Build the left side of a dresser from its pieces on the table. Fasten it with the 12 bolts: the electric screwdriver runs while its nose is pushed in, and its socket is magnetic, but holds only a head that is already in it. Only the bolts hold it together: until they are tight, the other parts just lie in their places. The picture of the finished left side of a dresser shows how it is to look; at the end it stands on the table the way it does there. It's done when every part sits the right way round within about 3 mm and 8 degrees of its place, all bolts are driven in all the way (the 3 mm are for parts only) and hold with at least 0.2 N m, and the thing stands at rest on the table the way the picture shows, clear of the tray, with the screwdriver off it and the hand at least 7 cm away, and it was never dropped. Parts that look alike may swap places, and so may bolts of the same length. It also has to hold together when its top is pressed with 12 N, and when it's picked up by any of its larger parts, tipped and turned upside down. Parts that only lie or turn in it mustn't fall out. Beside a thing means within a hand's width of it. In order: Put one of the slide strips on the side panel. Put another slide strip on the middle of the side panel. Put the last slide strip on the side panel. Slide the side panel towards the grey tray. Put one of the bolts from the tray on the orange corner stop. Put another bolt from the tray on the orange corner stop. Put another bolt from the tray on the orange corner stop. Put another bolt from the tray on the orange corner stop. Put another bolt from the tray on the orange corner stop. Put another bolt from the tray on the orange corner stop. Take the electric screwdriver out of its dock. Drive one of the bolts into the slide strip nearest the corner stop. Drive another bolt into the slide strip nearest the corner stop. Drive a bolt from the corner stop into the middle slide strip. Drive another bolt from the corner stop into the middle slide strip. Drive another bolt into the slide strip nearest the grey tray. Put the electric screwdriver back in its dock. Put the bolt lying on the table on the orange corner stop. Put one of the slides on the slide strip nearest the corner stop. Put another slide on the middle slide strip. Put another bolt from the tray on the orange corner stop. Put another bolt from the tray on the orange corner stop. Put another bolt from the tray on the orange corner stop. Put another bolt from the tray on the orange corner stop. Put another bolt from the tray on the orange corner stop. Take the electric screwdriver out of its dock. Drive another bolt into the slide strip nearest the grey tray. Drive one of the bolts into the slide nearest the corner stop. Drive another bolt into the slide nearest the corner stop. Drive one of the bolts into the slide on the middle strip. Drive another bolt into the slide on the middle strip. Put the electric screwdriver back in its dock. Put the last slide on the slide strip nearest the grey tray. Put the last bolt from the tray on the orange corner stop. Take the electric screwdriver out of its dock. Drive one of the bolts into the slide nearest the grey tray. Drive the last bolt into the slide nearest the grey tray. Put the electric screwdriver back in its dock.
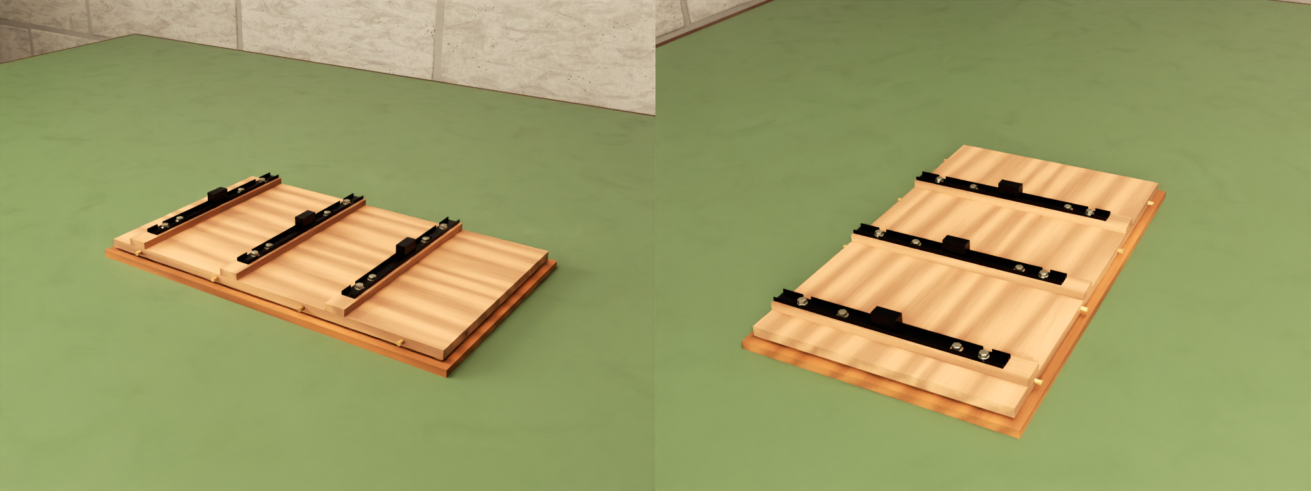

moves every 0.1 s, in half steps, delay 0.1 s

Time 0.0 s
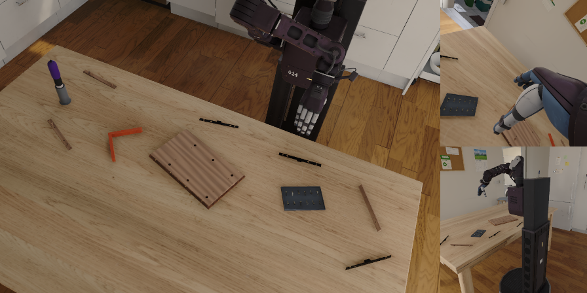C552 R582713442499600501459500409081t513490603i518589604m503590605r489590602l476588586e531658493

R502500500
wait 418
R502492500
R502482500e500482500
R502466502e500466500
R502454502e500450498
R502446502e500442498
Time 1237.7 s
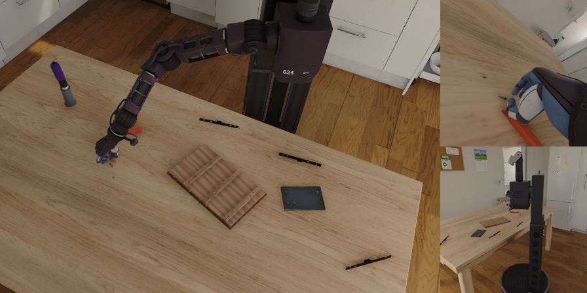C552 R416800460500600501415500448002t514529591i515550592m506537563r492533555l482533550e468726524

R508524495500486500500
R506524500500492500500
R504512500
hold
hold
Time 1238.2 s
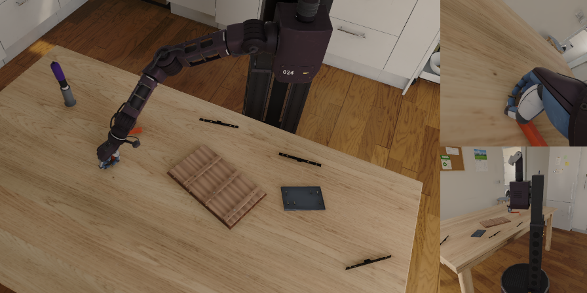C552 R417805458501600501421501438002t515529591i515550591m506537563r492533555l482533550e469730522

Rt499500500
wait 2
Ri500500501
Rt499505500i500496501
hold
R502502502t499500500i501495500
Ri501495500
Rt500501499i500499499
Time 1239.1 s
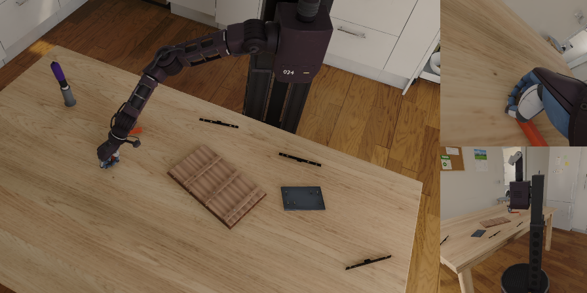C552 R417805458500600501421501438000t515530591i516546592m506537563r492533555l482533550e469730522

Rt500504498i500498498m500500499r500500499l500500499
R504500502t500507497i500496497m500500497r500500497l500500498
Rt500507497i501496498l501500498
Ri501496498m500500497l501500498
Rt500506498m500500497r500500498l501501498
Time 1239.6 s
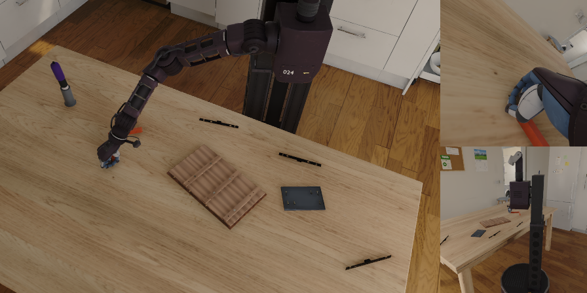C552 R417805459501600501421501438000t516532589i516544590m506537560r492533553l482533548e470730522

Rr500500498
Rm500500497r500500498l500500498e506508498
Rr500500498l500500498
Rm500500497r500500498
R500500500i500496498r500500498l500500498
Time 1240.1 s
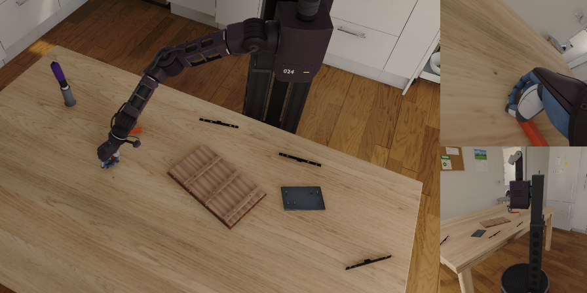C552 R417805459500600501421501438000t516533589i517544590m506537556r492533550l482534545e470731522

Rm500500498r500501498
Rm500501498l500501498
Rt499503499i500498499l500501499
Rm500500501r500501500l500501500
R502502500r500501501l500500501
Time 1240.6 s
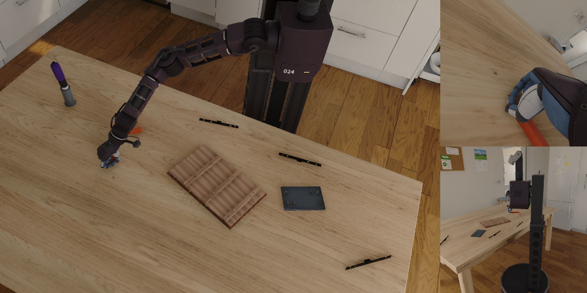C552 R417805459500600501421501438000t516532590i516543590m506538553r492534548l482534543e470731522

Rm500499502l500500502
Rm500500502r500500502
hold
hold
R500498500
R502494500
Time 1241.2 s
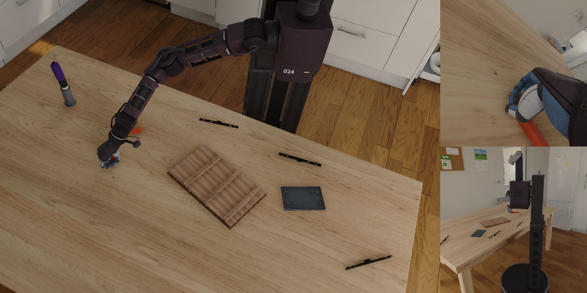C552 R417805459500600501421501438000t516532589i516543590m506537556r492535550l482534545e470731522

R502490498
R502484498r500500499
R502484500t500504498i501497498m500500499l501500499
Ri501496498m500500498r500501498
R502496500l500500498
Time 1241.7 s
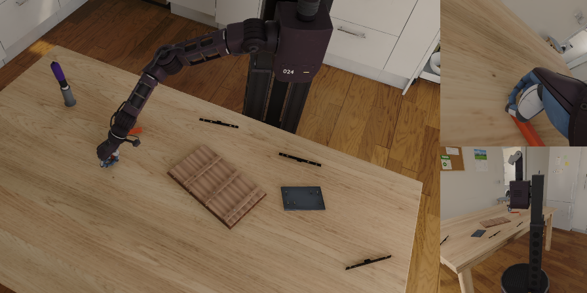C552 R417803458500600501421501438000t516533590i516544591m506537556r492535549l482534545e470729523

Rt499504499m500500498
Rm500501498r499501499l500501499
hold
Rt499505498
Rr500500499
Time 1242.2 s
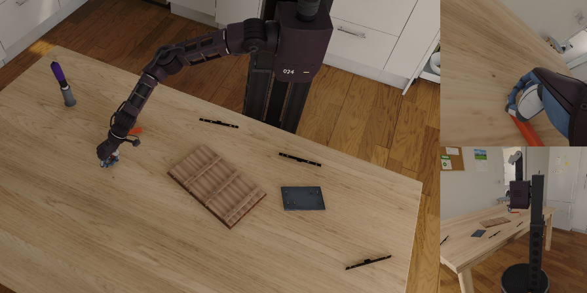C552 R417803458500600501421501438000t516533590i516543591m506538553r491536548l482535543e469729523

hold
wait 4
R502496502
R502484502
R502468502
R504456504
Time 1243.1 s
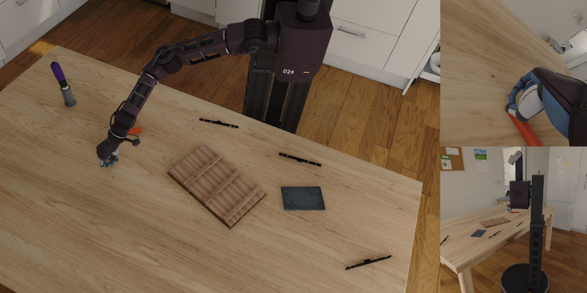C552 R417802458500600501421501438000t516533590i516544591m506538553r491536547l482535543e469728523

R506456504i501495497e489464515
R504458502500502500500
R502458500500504500500
R502468498498512500500
R504480500496520498500
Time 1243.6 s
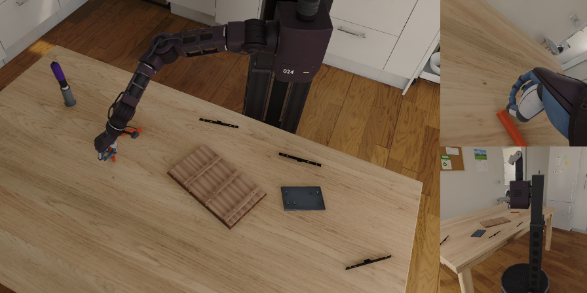C552 R417792459500600501420500440000t515533590i518543591m506538553r491536547l482535543e466720526

R504492502496524498500
R504496504496524498500
R504498504494524498500t501504498
R504500504494526498500
R504500502494526498500
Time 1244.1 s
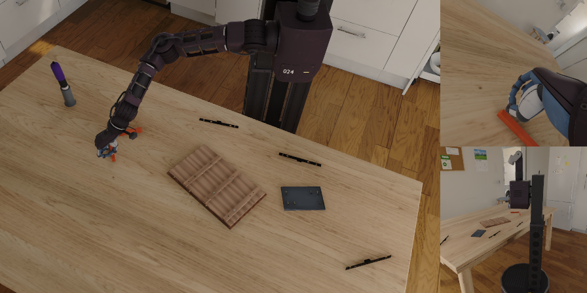C552 R417790459502600496410500457000t515533590i518543591m506538553r491536547l482535543e467721528

R504500502496526498500
R504500504496524498500e500506496
R504500504496524500500
R504500504496526500500
R504500504494526500500
